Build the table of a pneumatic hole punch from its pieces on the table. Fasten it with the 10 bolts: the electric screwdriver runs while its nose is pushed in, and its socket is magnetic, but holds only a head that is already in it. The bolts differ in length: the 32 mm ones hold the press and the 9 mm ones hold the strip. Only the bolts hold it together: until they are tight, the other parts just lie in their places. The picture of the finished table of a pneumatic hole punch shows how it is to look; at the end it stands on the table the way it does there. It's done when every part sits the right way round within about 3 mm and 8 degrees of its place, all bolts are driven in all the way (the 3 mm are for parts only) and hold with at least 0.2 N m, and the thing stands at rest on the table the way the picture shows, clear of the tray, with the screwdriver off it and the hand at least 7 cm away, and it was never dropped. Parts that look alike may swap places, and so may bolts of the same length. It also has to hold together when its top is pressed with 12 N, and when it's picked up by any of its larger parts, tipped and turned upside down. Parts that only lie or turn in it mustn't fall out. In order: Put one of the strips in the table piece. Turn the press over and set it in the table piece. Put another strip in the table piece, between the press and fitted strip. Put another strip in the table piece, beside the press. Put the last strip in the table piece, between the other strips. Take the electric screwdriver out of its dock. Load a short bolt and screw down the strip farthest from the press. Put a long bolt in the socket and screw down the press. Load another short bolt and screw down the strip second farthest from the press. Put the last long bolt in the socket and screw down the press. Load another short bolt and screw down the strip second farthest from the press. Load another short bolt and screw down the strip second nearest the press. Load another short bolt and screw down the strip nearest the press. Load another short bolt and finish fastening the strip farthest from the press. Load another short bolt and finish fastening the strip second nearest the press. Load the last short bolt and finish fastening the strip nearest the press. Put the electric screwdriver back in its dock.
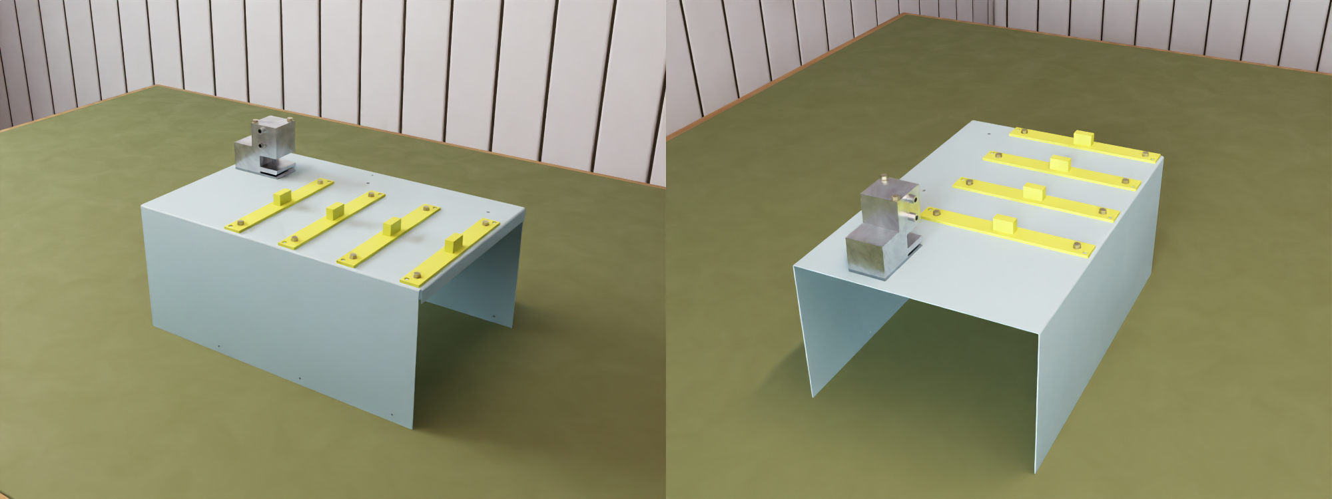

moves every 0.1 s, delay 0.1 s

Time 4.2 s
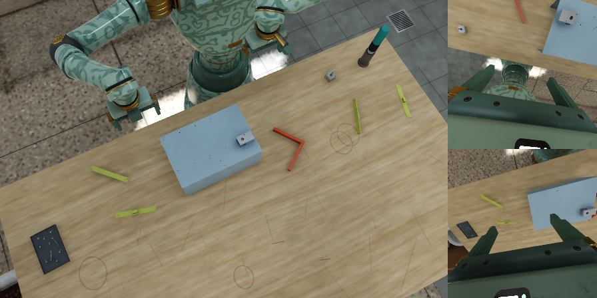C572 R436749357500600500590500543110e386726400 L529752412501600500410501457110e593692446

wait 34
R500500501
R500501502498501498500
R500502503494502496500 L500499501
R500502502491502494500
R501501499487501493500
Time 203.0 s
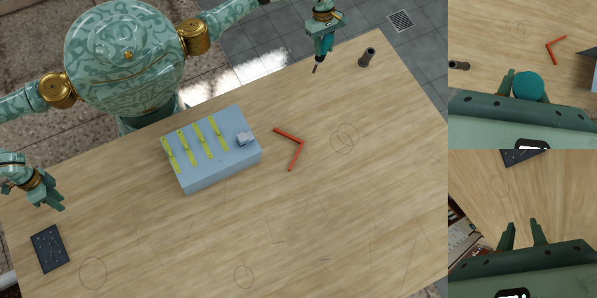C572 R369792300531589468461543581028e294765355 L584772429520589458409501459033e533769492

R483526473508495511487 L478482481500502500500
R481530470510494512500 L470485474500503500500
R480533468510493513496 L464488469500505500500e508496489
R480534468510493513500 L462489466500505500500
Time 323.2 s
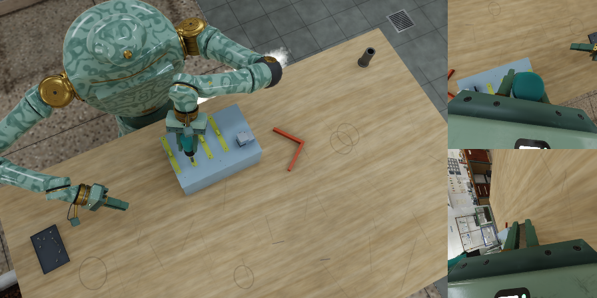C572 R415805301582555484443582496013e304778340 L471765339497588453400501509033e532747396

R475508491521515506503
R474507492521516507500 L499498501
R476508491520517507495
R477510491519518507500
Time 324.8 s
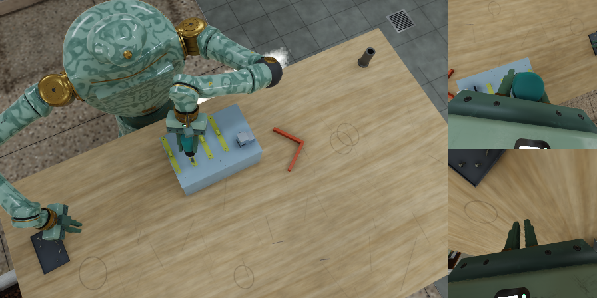C572 R374820286536593492499509600011e303773342 L471766339497588453400501509033e531747396

R475509491509524509500
R475509492507525509500
R476508492507525509500
R475507493506525509500
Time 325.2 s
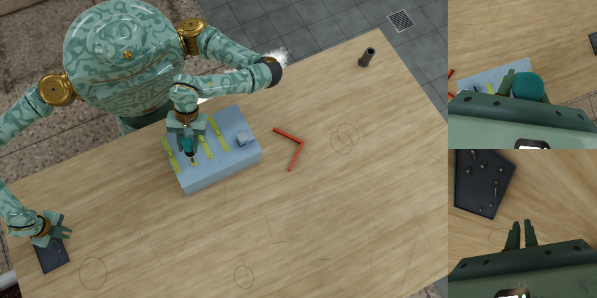C572 R363825282522597494535498594011e304774340 L471766339497588453400501509033e531747396

R474507493505525509500
R475508494504524509500
R477512494504521509500
R483515495503516507500
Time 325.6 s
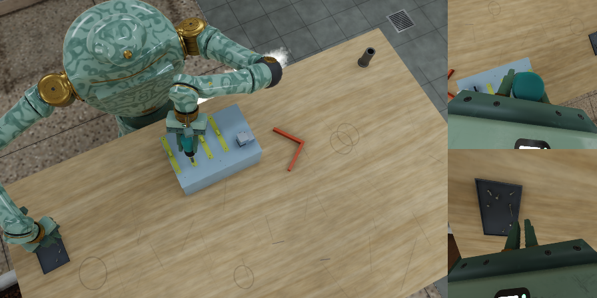C572 R352828279507600498567497574011e305775339 L471766339497588453400501509033e531747396

R489516497501511504500
R493514498500507503500e502500498
R497510499
R500505500500500500500
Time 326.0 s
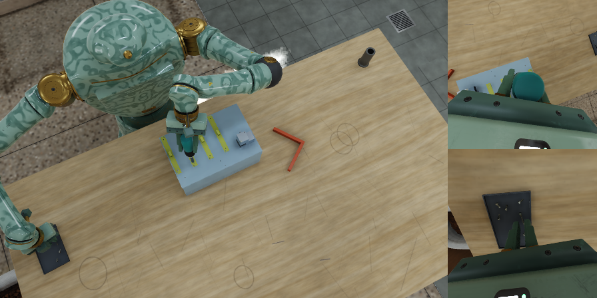C572 R347836277499600500580501560011e307776337 L471765339497588453400501509033e531747396

R500502501
hold
hold
hold
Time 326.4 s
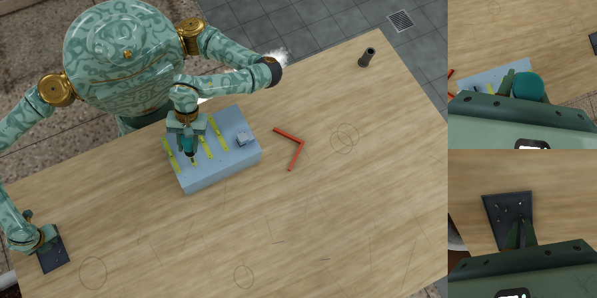C572 R347837277499600500580500560011e307776337 L471766339497588453400501509033e531747396

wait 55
R500500501 L500499501
R500501501 L501500501
R499503501500501500500 L501502501
R499504502 L501504501
R499504502 L500504501
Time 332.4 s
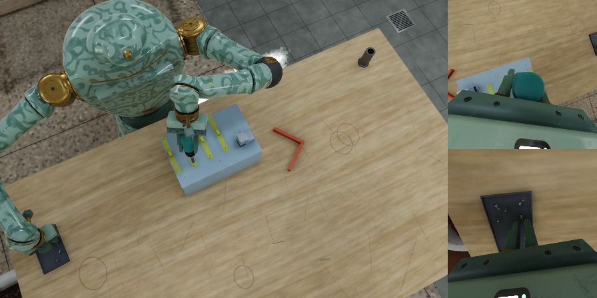C572 R346838277499600500580500560011e307776337 L472766339497588453400501509033e532748396

R500504501 L500503502
R500504500 L500501502
R500503501 L500500501
R500502501 L499500500
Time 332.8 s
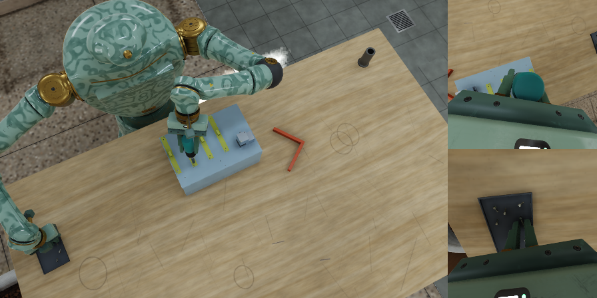C572 R346840277499600500580500559011e307777337 L472768339497588453400501509033e532749396

R500502501500501500503 L499501501
L500501501
R500501501500500500497 L500502501
hold
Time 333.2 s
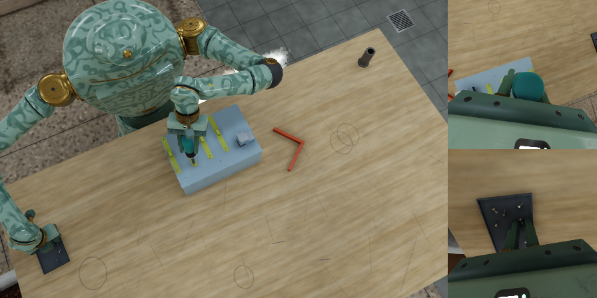C572 R346841277499600500581500559014e307777337 L472769339497588452400501508033e532749396

hold
hold
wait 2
R500500500500500500503
R500500500500500500503
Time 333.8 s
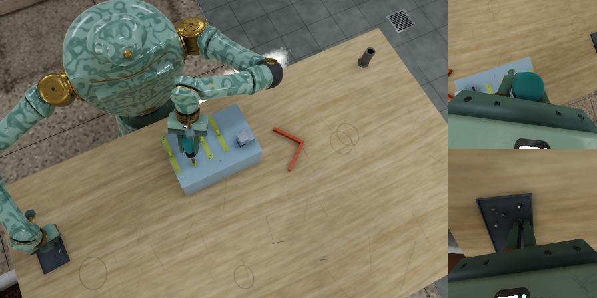C572 R346841277499600500581500559010e307777337 L472769339497588452400501508033e532749396

R500500500500500500496
hold
hold
R500500501500500500495
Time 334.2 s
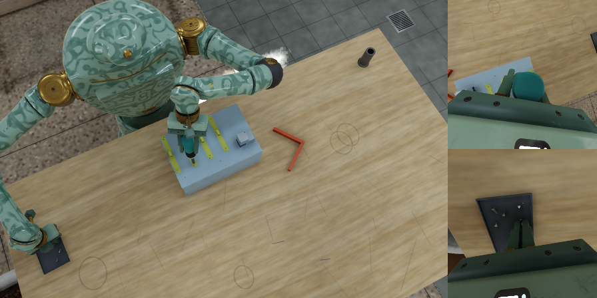C572 R346841277499600500581500559004e307777337 L472769339497588452400501508033e532749396

hold
hold
R500500500
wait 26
L500500502
L501500503
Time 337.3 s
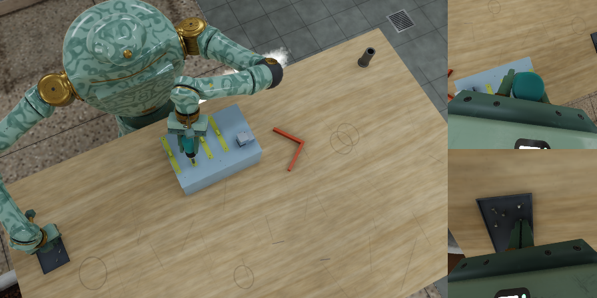C572 R347841277499600500581500559002e307777337 L472769339497588452400501508033e532749396

hold
L501499502
hold
hold
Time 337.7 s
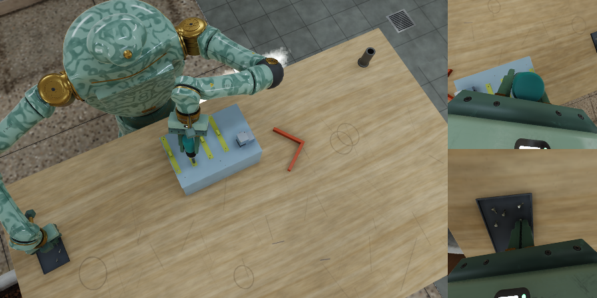C572 R347841277499600500581500559002e307777337 L472769340497588452400501509033e533750397

L500499501
L499499499
L499499499
L499499499
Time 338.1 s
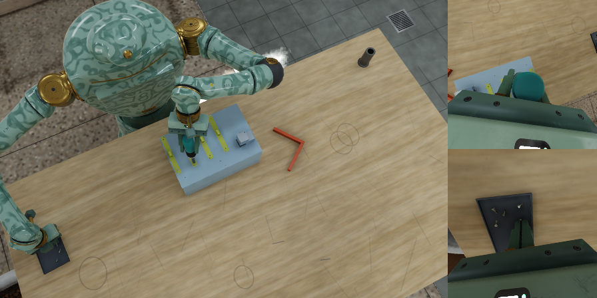C572 R347841277499600500581500559002e307777337 L472769339497588452400501509033e533750396

hold
hold
hold
hold
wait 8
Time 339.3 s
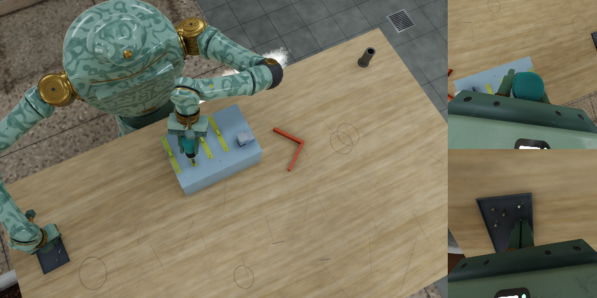C572 R347841277499600500581500559002e307777337 L472769339497588453400501509033e532750396

R500497501 L499500501
R499494501 L499502501
R501489501500503498500 L500502501
R505486503500506496500 L500504501
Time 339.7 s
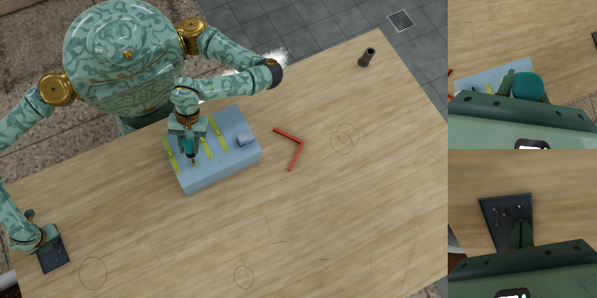C572 R346839277500600500581500559002e307777337 L471770339497588453400501508033e532750396

R511486504500511493500 L500505500
R517486505501515490500 L500506500
R520487506502519487500
R522489508502521486500 L500505501
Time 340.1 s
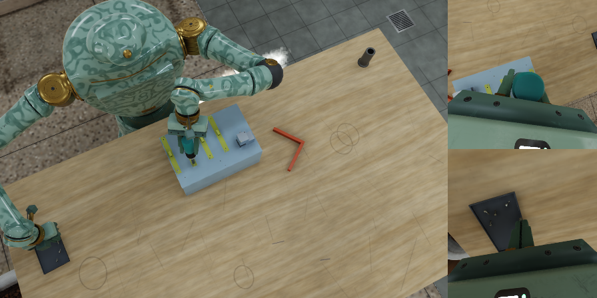C572 R352833279512599500590489543002e305775339 L471771339497588452400501509033e533751396

R523490508502522485500
R525489508503523484500
R525488508505522484500
R526488509506521484500 L500504500
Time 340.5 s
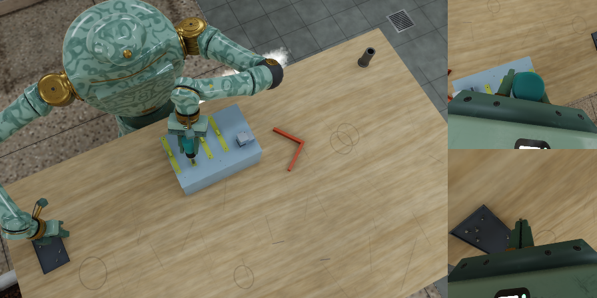C572 R363828283535593496593465506002e301773344 L471771339497588452400501509033e533751396

R526489509507521484500
R526489509508520483500
R526488509509519483500
R526487510510519483500
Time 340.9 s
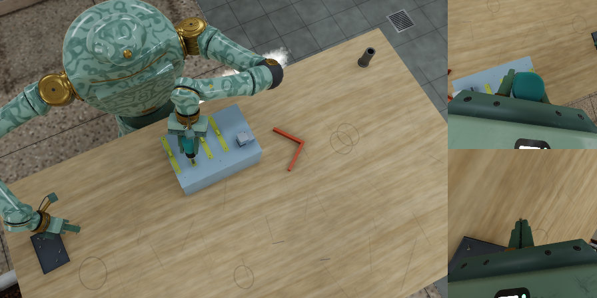C572 R375823287555583493579445473002e298771347 L471771339496588452400501509033e533751396

R527487510511519483500
R528488510512517483500 L500507499
R529487511513516482500 L500503500
R529487511514516482500
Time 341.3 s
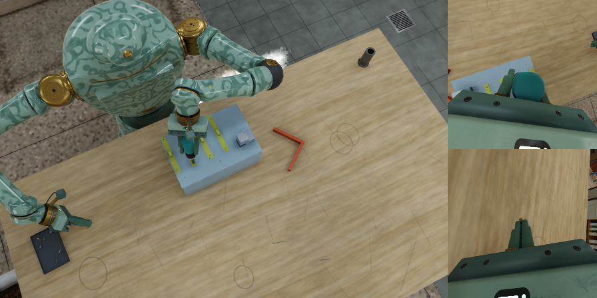C572 R386818291572568489553436444002e297770349 L471771339497588452400501509033e533751396

R531486511515515482500
R533483512516513482500
R534482513516512482500 L500503500
R535481514517511482500 L500504500
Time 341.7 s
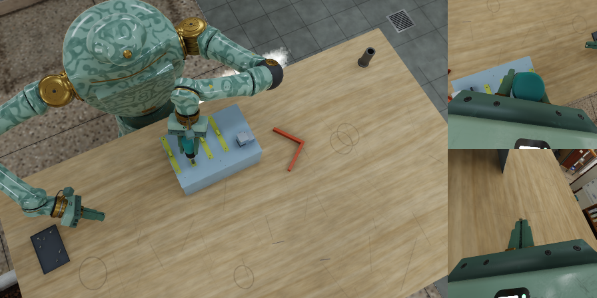C572 R398812295584552487525441424002e297771349 L471771339497588452400501508033e533751396

R538481516517510482500
R541480518517509482500
R543478519517508483500
R543477518517506483500e517504479
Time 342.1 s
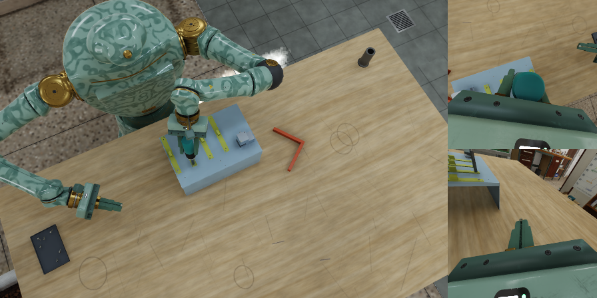C572 R415804303593532485499460408002e300774345 L471772339497588452400501509033e533751396

R536481515514504486500
R526487510509503491500
R521490510507501493500e515482483
R519490509506501494500e516482484
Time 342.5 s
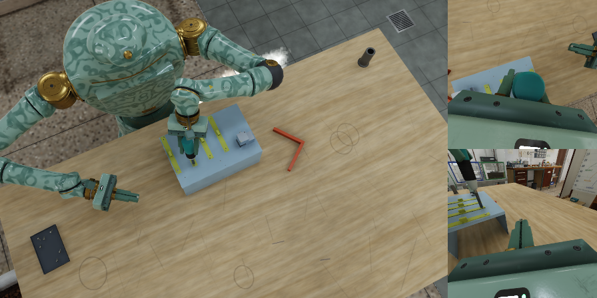C572 R429797308597518484488479403002e307774337 L471772339497588452400501508033e533751396

R524488510507501493500
R532485511509502492500 L498503500
R538483512509502492500
R538484510507501494500 L501504500
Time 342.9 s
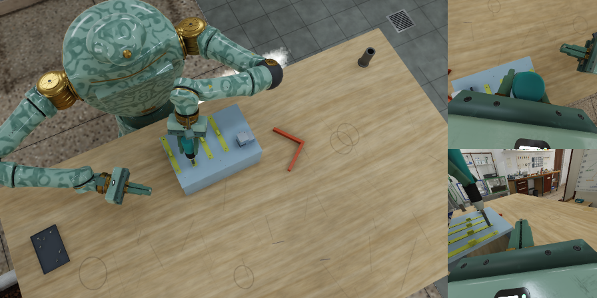C572 R442791313598508484485492402002e317767328 L471772339497588452400501508033e533751396

R534486507505501495500 L499503500
R528488504503501497500
R521492502
R514495501501500499500
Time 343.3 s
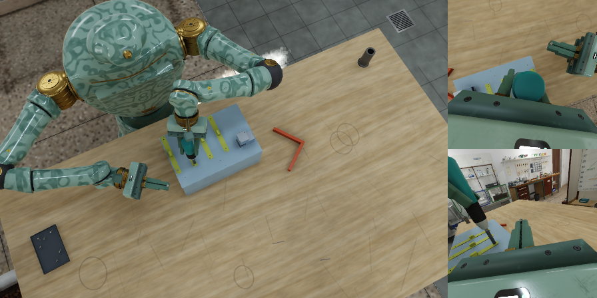C572 R455786315599504483483500401002e332762320 L471772339500588453400504508033e532750395

R508498500 L500504500
L499505498
R500500499 L499504499
L499503500
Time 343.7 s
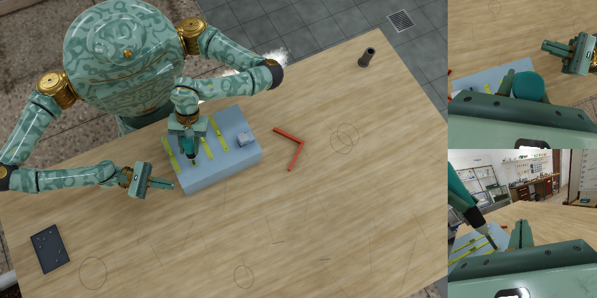C572 R458785316599503483483500401002e336761318 L472772339498587451400502507033e533751396

hold
hold
hold
hold
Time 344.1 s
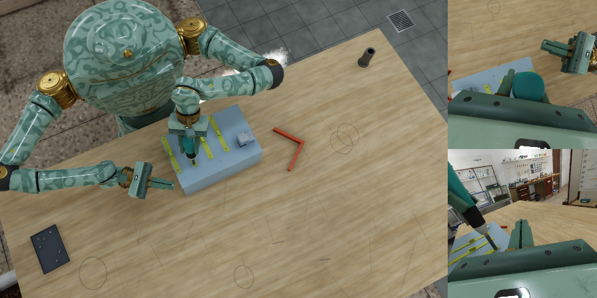C572 R459786315599503483483500401002e336761318 L472772340497587451400501508033e533752396

hold
hold
hold
hold
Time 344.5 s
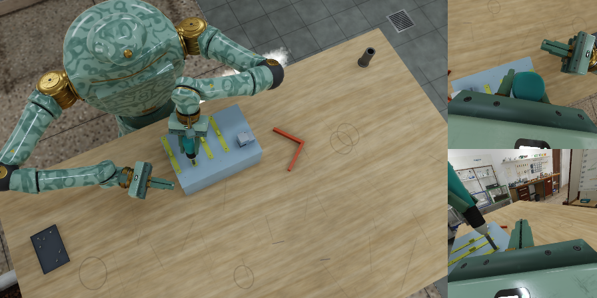C572 R459786315599503483483500401002e336761318 L472772340497587451400501508033e533752396

hold
hold
hold
hold
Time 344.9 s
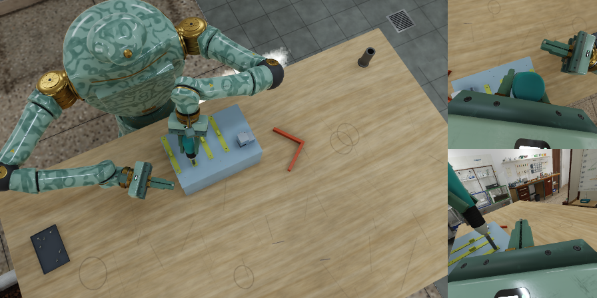C572 R459786315599503483483500401002e336761318 L472772340497587450400502509033e533752396

hold
hold
hold
hold
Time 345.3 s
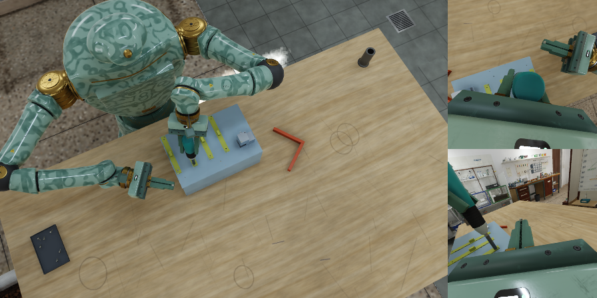C572 R458786315599503483483500401002e336761318 L472772340497587451400502509033e533752396

hold
hold
hold
hold
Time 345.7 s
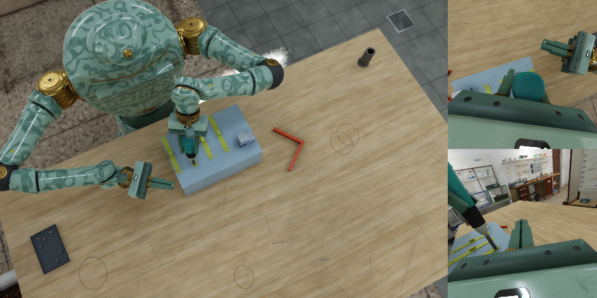C572 R459786315599503483483500401002e336761318 L472772340497587451400502509033e533752396

hold
hold
hold
hold
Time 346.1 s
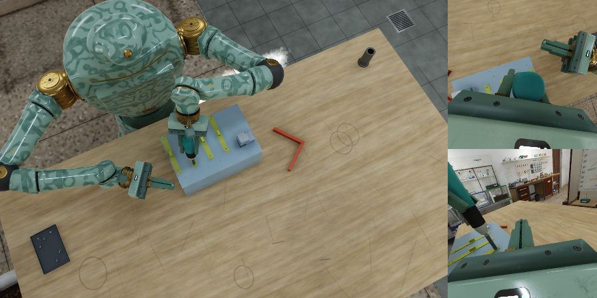C572 R458786315599503483483500401002e336761318 L472772340497587451400502509033e533752396

hold
hold
hold
hold
